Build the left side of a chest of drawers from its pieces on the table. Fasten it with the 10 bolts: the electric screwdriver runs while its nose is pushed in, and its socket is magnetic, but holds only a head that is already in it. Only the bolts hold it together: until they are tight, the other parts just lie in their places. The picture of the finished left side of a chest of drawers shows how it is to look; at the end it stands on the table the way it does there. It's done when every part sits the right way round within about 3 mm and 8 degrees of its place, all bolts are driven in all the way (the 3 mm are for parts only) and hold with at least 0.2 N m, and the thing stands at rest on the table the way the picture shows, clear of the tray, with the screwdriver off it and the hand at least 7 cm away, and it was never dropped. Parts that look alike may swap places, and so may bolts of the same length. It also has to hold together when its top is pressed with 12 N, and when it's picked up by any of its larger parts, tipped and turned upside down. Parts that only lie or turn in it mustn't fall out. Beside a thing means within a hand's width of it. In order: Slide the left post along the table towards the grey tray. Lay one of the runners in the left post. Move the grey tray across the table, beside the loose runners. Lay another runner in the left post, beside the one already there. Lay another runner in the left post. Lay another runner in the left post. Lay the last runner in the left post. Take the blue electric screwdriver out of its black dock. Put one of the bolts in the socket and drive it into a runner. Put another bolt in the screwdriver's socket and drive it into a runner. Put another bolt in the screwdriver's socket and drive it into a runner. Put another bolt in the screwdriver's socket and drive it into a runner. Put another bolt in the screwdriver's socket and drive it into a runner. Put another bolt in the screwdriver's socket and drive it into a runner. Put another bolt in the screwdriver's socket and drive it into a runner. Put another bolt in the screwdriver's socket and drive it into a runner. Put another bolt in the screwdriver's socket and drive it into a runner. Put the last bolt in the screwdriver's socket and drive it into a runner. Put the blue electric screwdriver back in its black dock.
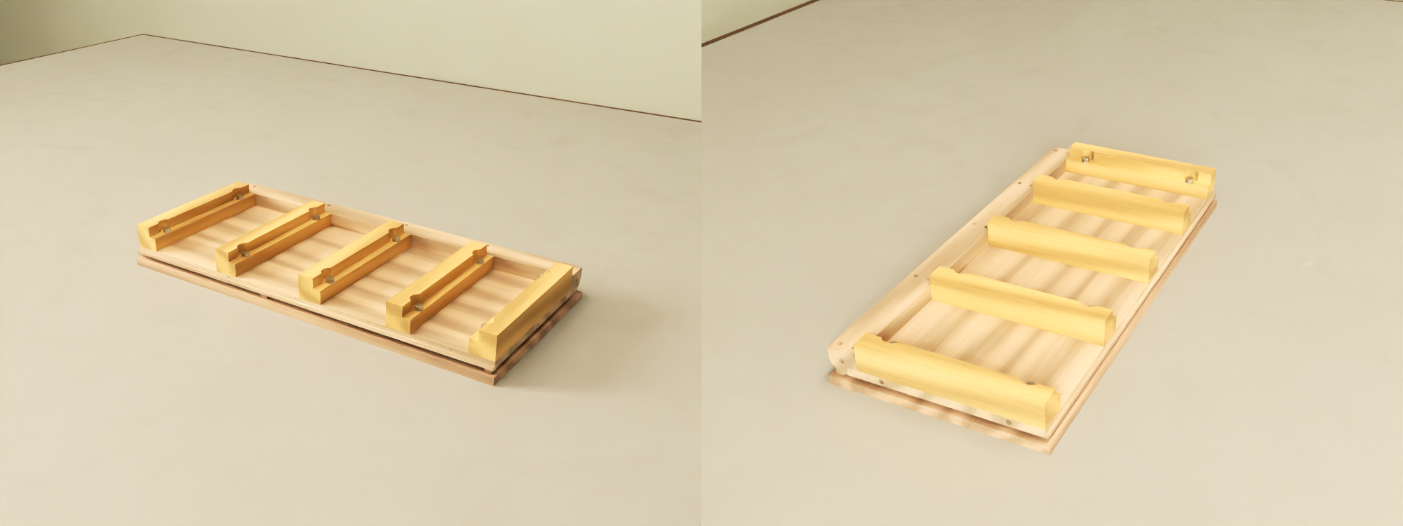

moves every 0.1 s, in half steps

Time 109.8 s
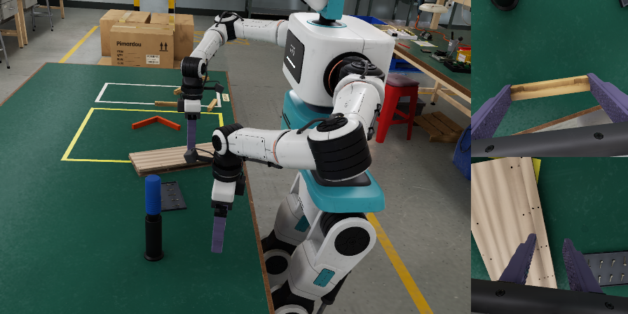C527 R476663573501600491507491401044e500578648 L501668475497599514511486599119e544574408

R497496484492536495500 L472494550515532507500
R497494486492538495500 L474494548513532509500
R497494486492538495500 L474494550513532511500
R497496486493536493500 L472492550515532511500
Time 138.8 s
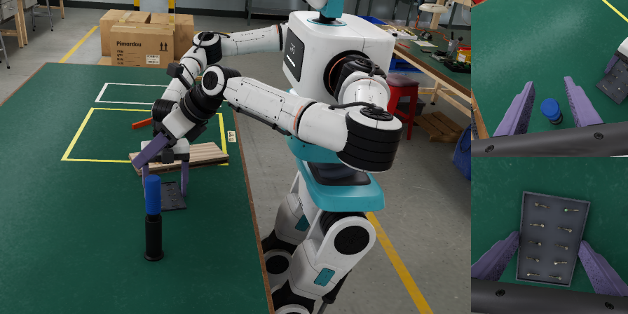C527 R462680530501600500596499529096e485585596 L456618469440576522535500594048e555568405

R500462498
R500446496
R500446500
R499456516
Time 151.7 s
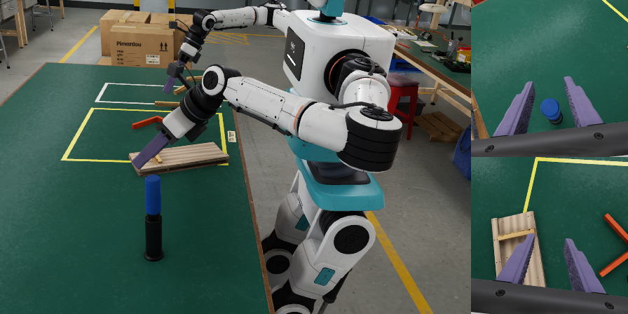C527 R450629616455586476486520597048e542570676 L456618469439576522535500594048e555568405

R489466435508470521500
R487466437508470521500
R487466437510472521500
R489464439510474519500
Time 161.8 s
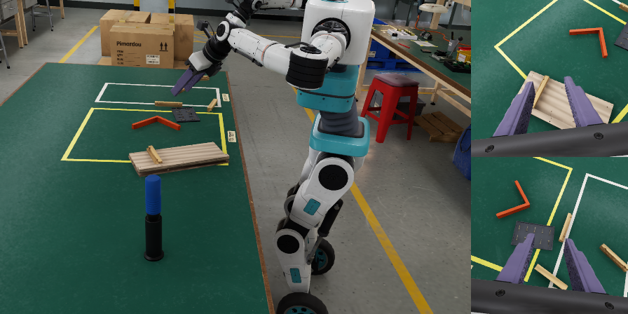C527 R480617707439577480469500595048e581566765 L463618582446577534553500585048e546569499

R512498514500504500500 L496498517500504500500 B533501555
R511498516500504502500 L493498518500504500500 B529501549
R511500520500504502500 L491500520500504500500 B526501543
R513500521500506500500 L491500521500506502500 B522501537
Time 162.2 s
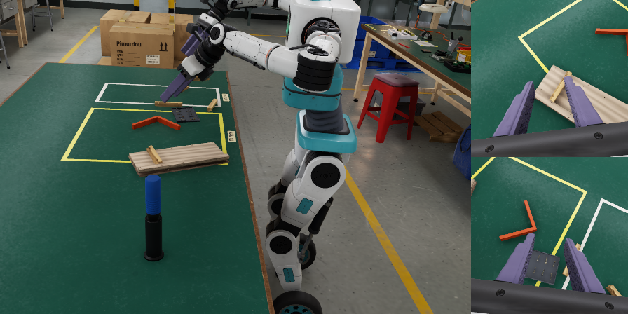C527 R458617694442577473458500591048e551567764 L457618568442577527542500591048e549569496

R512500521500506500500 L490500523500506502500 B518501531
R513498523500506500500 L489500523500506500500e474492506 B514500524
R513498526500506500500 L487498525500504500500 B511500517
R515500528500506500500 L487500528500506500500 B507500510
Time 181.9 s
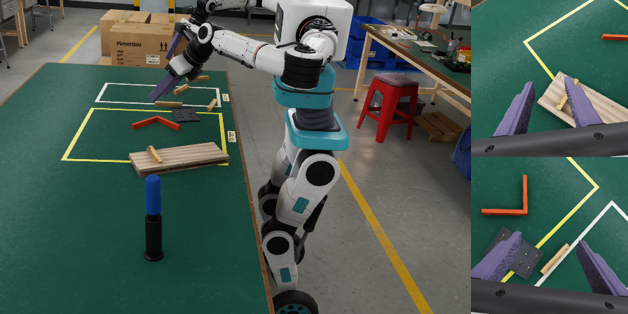C527 R448629700457588479434485574100e535567762 L449617569442577527542500591048e541568496

R492544520522472490500
R492542520520472490512
R492540520520470488500
R492542520520470488512
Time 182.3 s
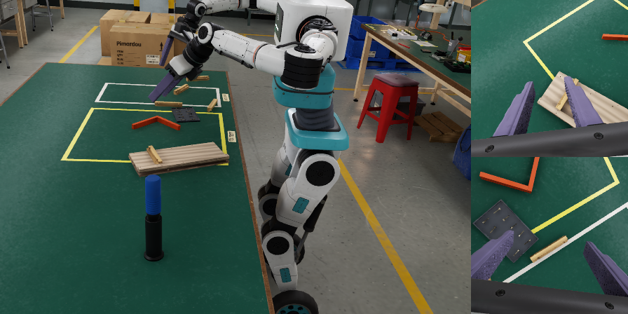C527 R446639704469594484418482554124e528568759 L449617569442577527542500591048e541568496

R490542518518470488500
R490540518516468488500
R490540518516468488500e464500476
R490540520516470486500
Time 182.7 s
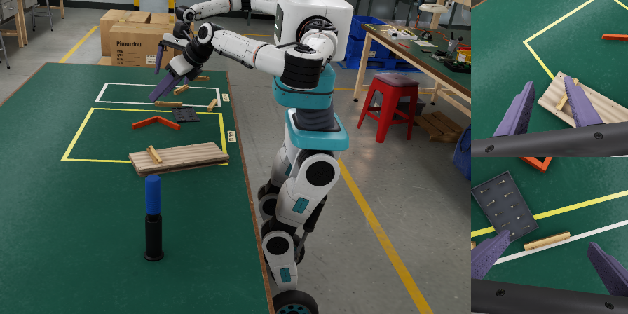C527 R443648708482598490406485530126e520569754 L449618569442577527542500591048e541568496

R490538520514470486500
R494540518512468486500
R494544520512468486500
R492548520512468486500
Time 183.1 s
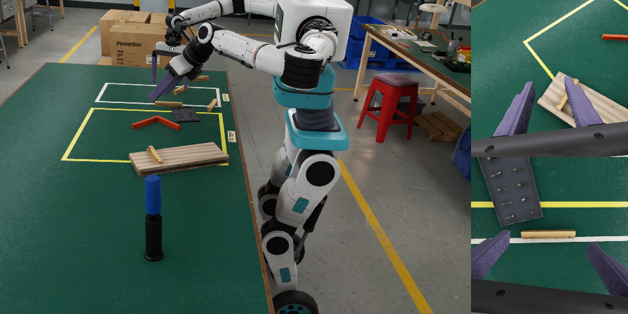C527 R441657712495600497400495505126e512572747 L449617569442577527542500591048e541568496

R492552516510474490500
R494552510506484494500
R496540504
R498524500502498500500
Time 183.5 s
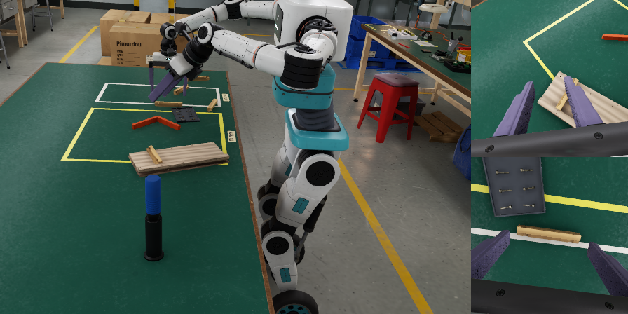C527 R440667714499600500400499495126e507577741 L449617569442577527542500591048e541568496

hold
R500502500
hold
hold
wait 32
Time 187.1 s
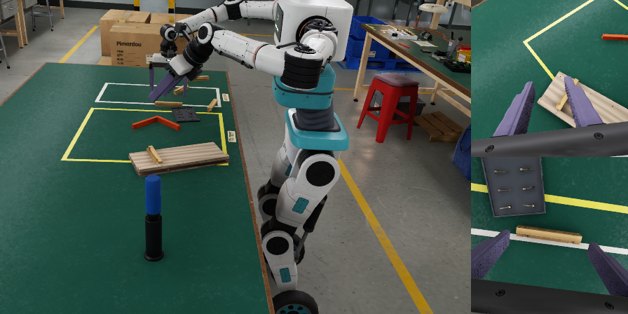C527 R440668714499600501400499494126e507577741 L449617569442577527542500591048e541568496

R500504502
R500508502
R502518500
R502528500
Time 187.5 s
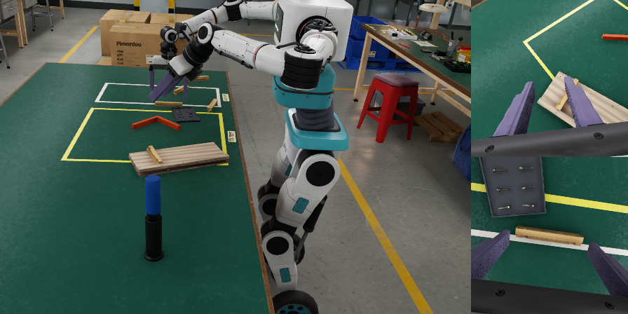C527 R440671714499600501400499494126e507578741 L449617569442577527542500591048e541568496

R502532500
R502528500
R500524502
R500522502
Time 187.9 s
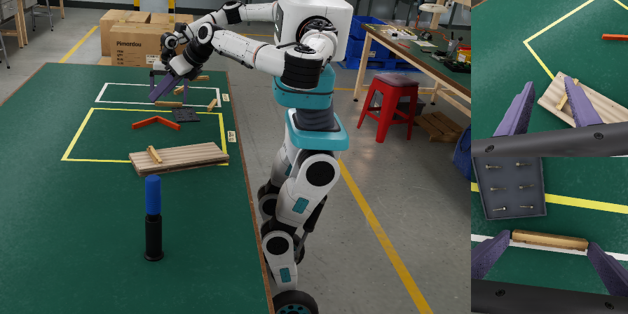C527 R441677715499600501400499494126e506581739 L449617569442577527542500591048e541568496

R500518500
R500512500
R500506500
hold
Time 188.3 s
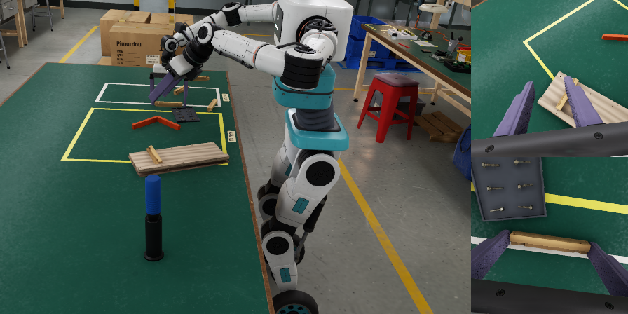C527 R440679715499600501400499494126e506583739 L449617569442577527542500591048e541568496

hold
R500500498498500500460
R500500498498500500460
R500500500500500500460
hold
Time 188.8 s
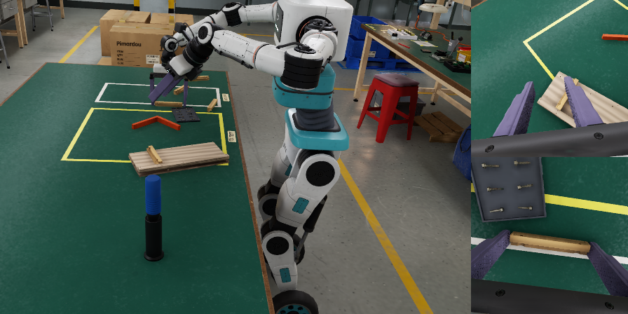C527 R440679714499600500400499494126e506583739 L449617569442577527542500591048e541568496

R500500500
R500500500500500500490
R500500500500500500490
R500500500500500500490
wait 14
R500498500 L500502504
R500488500 L504506512504500496500
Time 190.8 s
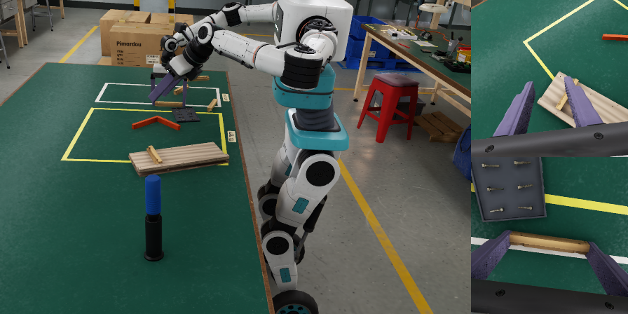C527 R440679714499600500400499494119e506583739 L449618569442577527542500591048e541568496

R500474500500502500500 L508514524508498490500
R502458496500504500500 L512524540514498484500
R504452490498512498500 L518534554520498480500
R508462478494524496500 L520540564524496476500
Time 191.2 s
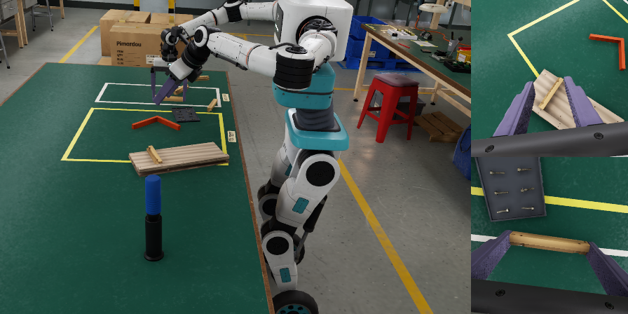C527 R441671713499600500400499499119e507579741 L452623577450580534540486591048e537569498

R510476468492532496500 L520542568524496474500
R510488466492534498500 L520542570524496474500
R510492466490534498500e502492502 L522542570524496474500e464512520
R510494466490536496500 L522540570524496472500
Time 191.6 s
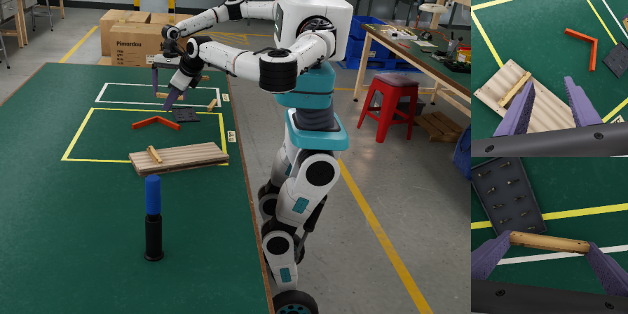C527 R443667706501600493403502524119e508577742 L457632593465581548531462587048e528573502

R508496466490536496500 L522540570522496470500
R510500468492534496500 L524542570520498470500
R510496468492534496500 L524540570520498470500
R512496468492534496500 L524540570518496470500
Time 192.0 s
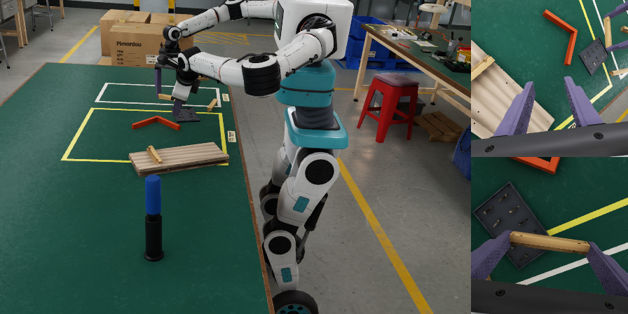C527 R446666699501599486413508549119e508578742 L462641609483578560518443580048e519579509

R510496468490534494500 L522538568518496472500e462528534
R510498468490534494500e500502504 L520536562516498472500
R510496468492534492500 L514528550514498476500
R510492468492534492500 L512518534510498484500
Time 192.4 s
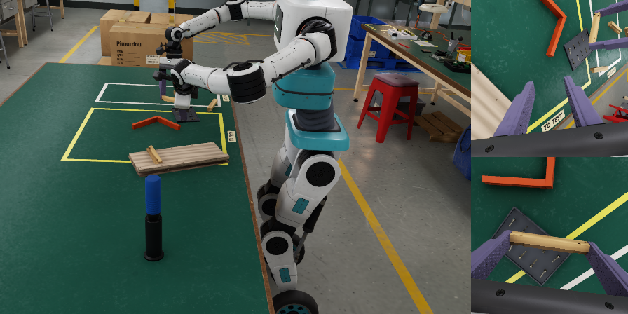C527 R448666692501598479430515570119e509578743 L467649622498572569503431573048e512586516

R512494466492534492500 L508510518506500492500
R512496468492534492500 L502504506
R510496468490534490500 L500502502500500500500
R510496468490534490500 L500500500
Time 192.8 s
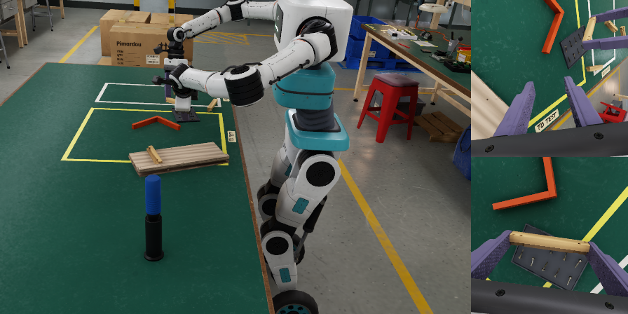C527 R451665685501596473452525584119e509578743 L468651625500571571500429571048e511588517

R510498468492534490500
R510496468492534490500
R510496466492532488500
R510496468492532488500
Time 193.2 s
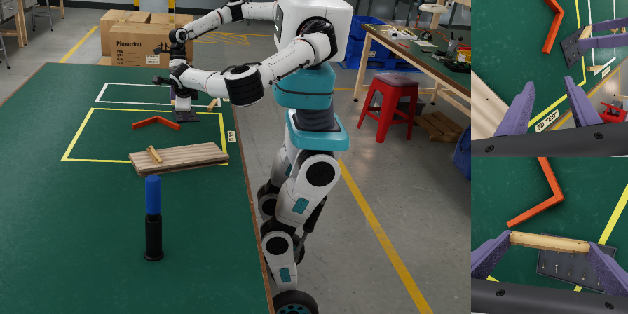C527 R453664678501594466478533592119e509579743 L468651625500571571500429571048e511587517

R510496468492532488500
R512494468492532488500
R512494468490532486500
R510496470490532486500
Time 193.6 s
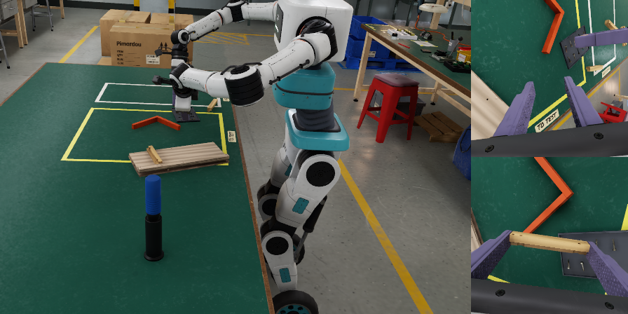C527 R456663670501592460505540592119e509580743 L468651625500571571500429571048e511587517

R510498470492532486500
R510496468492532484500
R510496468492532484500
R510494468492532484500
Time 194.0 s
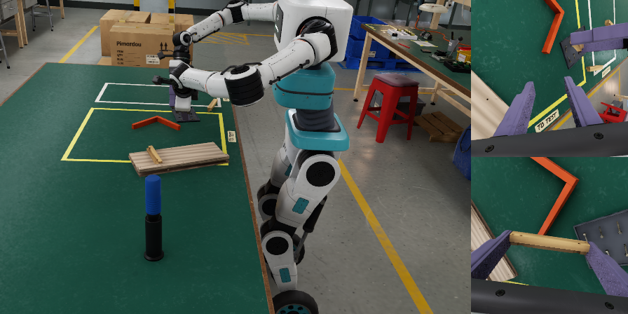C527 R458662663501589454532543584119e509581743 L468651625500571571500429571048e511587517

R510494470492530482500
R510496468490530482500
R510496466492530482500
R512496466492530482500e496496494
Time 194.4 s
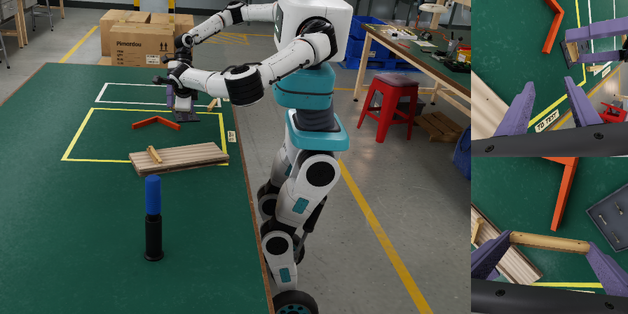C527 R460661656502585448557542571119e509582742 L468651625500571571500429571048e511587517

R512496468492530482500
R510496468492530482500
R510498468492528480500
R510496468490528480500
